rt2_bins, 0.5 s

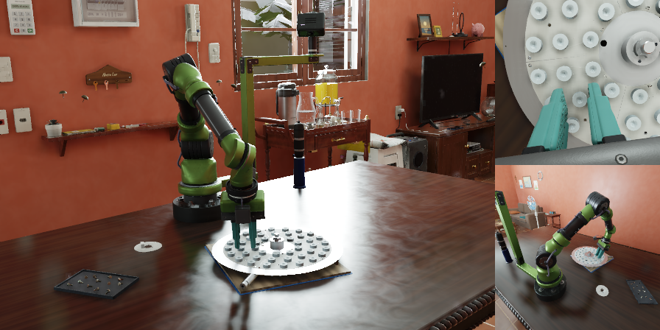R 384 -127 814, -20 18 -96, 63 78 1, 25. Camera 1256 -786 1228, -77 60 -21, 62 79 -3

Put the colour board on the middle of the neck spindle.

0 126 127 136 128 128 128 187
